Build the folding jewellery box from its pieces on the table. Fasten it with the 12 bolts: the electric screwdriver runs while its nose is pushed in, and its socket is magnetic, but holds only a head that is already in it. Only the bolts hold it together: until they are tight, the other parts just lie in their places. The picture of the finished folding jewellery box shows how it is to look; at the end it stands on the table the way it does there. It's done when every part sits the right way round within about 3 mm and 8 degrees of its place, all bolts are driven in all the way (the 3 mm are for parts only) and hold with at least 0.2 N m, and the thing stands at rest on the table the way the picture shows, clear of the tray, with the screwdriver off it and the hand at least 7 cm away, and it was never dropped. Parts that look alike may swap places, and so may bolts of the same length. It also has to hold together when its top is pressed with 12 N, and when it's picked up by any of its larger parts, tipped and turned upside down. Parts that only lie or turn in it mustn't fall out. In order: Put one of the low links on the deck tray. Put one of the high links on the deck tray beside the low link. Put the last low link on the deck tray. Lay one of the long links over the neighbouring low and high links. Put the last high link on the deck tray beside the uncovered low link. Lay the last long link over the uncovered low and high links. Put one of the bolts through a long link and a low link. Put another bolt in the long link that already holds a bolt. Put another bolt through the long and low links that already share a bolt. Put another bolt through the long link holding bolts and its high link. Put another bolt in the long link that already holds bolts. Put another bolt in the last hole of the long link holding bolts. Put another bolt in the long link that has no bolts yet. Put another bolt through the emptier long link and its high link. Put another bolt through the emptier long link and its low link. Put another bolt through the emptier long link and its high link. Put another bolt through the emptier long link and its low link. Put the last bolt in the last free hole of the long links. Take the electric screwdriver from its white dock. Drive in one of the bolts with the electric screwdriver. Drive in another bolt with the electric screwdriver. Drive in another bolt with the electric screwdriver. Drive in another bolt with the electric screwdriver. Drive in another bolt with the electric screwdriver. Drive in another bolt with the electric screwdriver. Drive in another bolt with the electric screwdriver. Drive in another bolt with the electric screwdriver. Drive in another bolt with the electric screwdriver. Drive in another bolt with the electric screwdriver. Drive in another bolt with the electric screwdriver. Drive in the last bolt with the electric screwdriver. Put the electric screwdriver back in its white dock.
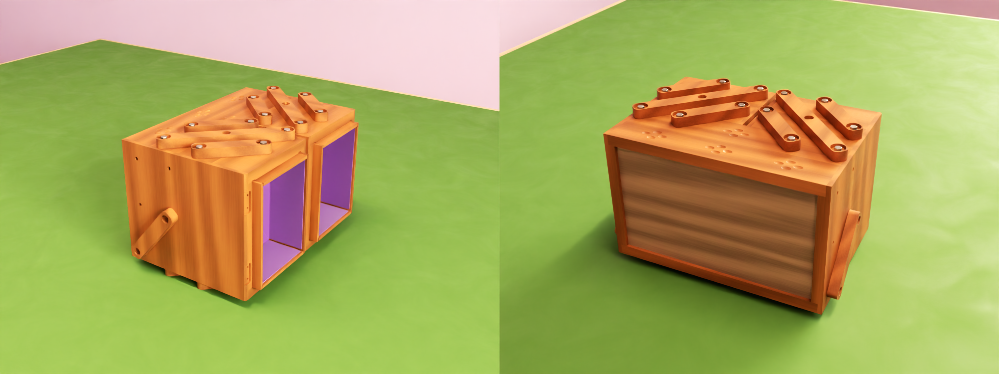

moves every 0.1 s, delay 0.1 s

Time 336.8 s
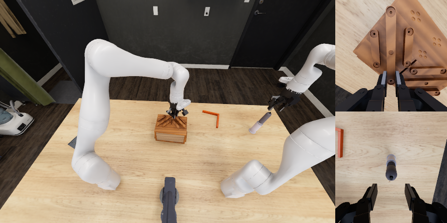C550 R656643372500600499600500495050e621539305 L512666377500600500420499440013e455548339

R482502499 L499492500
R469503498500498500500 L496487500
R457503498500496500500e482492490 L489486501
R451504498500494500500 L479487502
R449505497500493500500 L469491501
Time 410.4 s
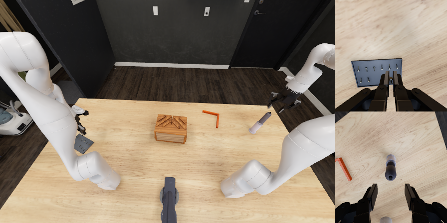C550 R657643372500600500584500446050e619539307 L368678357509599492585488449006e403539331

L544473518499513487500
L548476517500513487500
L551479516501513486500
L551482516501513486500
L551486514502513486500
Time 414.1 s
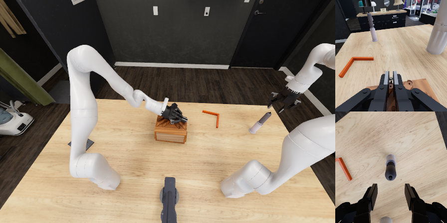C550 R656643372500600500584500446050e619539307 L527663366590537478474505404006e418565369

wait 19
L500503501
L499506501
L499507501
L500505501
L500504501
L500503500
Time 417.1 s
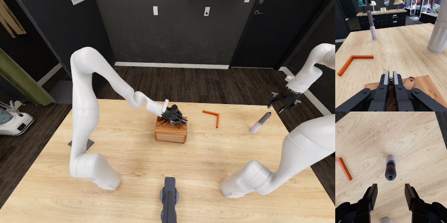C550 R657643372500600500584500446050e619539307 L528666367590536478474505404006e419568372

L499502500
L499502500
hold
hold
hold
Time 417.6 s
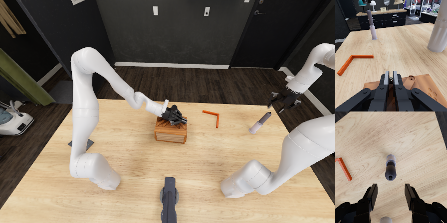C550 R657643372500600500584500446050e619539307 L527667367590536478474505404006e418569372

hold
hold
hold
hold
L500500500500500500504
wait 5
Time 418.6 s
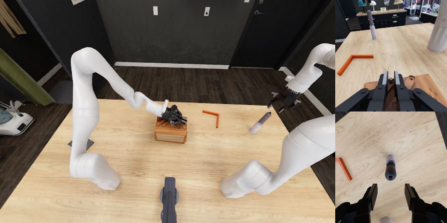C550 R657643372500600500584500446050e619539307 L527667367590536478474505404010e418569372

hold
hold
hold
hold
hold
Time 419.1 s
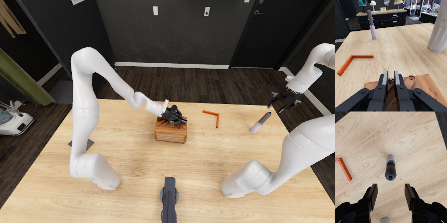C550 R657643372500600500584500446050e619539307 L527667367590536478474505404010e418569372

hold
hold
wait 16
L499497500
L497491501
L489486503
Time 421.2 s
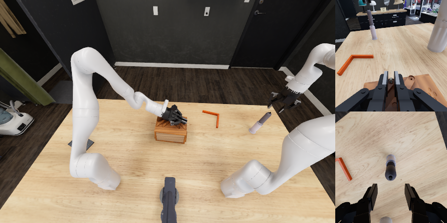C550 R657643372500600500584500446050e619539307 L527666367590536478474505403010e418567371

L477483505500500501500
L464485509498499503500
L454488511496499505500
L448493512494498507500
L447495513493497510500
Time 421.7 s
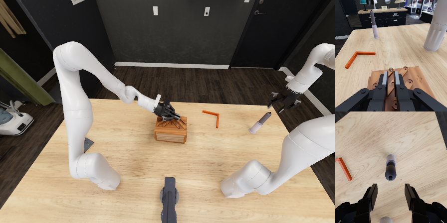C550 R657643372500600500584500446050e619539307 L510659371589541478476500403010e409557360

L448496510492496513500
L447495507491495514500
L446495504491494514500
L444497504491493515500
L445498504491493515500
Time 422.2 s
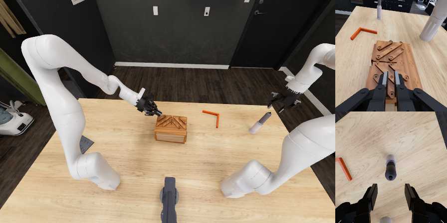C550 R656643372500600500584500446050e619539307 L482656375580557480488481402010e407546345

L446497504491493515500
L447497501492492515500
L446499499493492515500e505490482
L445502496493491514500
L443504495493491514500
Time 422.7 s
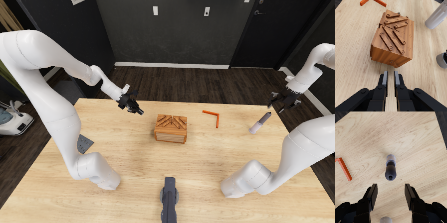C550 R657643372500600500584500446050e619539307 L453655375565573481510467406010e407540334

L441504495494490515500
L442503495494490515500
L444503495494490515500
L444503495495489514500
L444505495496489514500
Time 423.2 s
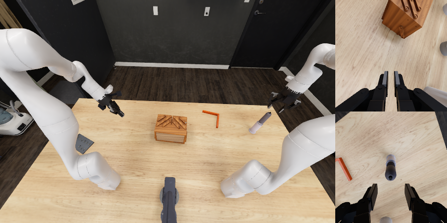C550 R657643372500600500584500446050e619539307 L423657372549586484536463414010e407538328

L445509494497489515500
L447512493497489515500
L447513491497488514500
L448516489498488514500
L449519487499488514500
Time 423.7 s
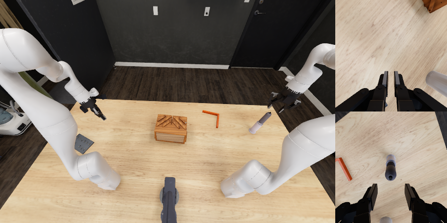C550 R657643372500600500584500446050e619539307 L394662369529595487562471427010e405538327

L451522485500488514500e500502504
L454527485500487514500
L458532485500487513500
L459534483501488513500
L460535482502490511500
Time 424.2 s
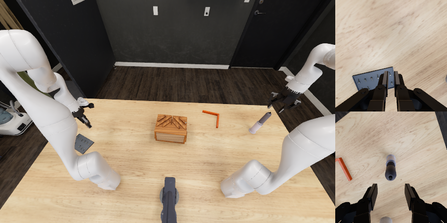C550 R656643372500600500584500446050e619539307 L370676361509599491582487444010e402540332

L462535482502493509500
L465532483501495507500
L471525487501497504500
L480519491
L490514496
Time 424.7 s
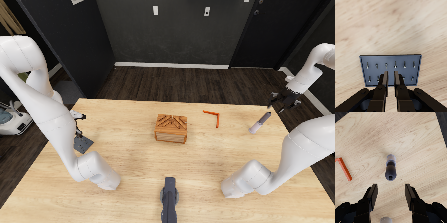C550 R657643372500600500584500446050e619539307 L352692353499600493588498453010e390547339

L497510498
L500505499500500501500
hold
hold
hold
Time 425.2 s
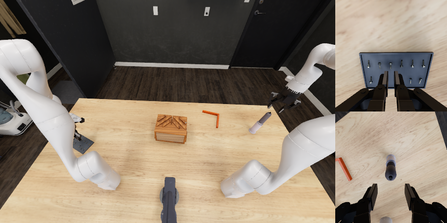C550 R656643372500600500584500446050e619539307 L350696352498600494588499453010e388548340

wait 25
L500501501
L502502504
L504504508500501500500
L504507510
L503510510500501500500
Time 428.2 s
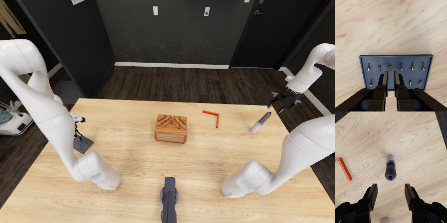C550 R657643372500600500584500446050e619539307 L351697354498600494588499452010e389549342

L502510506
L501508503
L500507500
L500506500
L500504500
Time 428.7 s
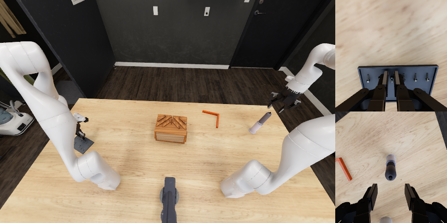C550 R657643372500600500584500446050e619539307 L352702356498600493588499452010e387552346

L500503500
L500503500500500500495
L500503500500500500495
L500503500500500500495
hold
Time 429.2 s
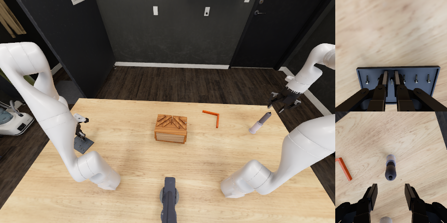C550 R656643372500600500584500446050e619539307 L352702356497600494588499452006e386552345

hold
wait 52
L501502499
L501497499
L503489500
L510477505500501499500
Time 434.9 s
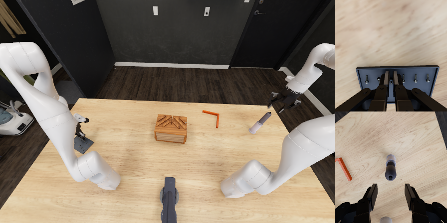C550 R657643372500600500584500446050e619539307 L353700356498600494588499452006e388551344

L521468509499502498500
L531465512498505497500e535482486
L538466514498507495500
L541467515497510491500
L541467515496513489500
